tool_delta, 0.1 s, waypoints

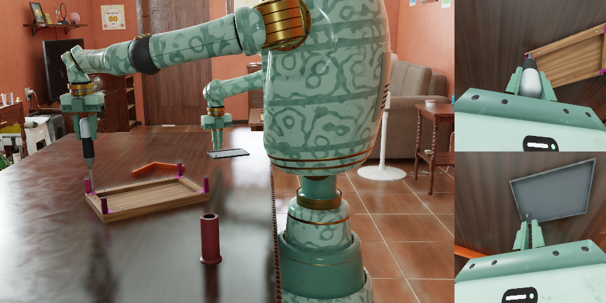R -49 435 1732, 1 100 -1, 95 0 31, 9. L -412 287 1306, 0 100 2, 100 0 -7, 32. Base. Camera 483, -1 26 97, 100 3 0

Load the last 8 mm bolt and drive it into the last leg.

R500500500501501499501 L500500506499501501490 B500500500
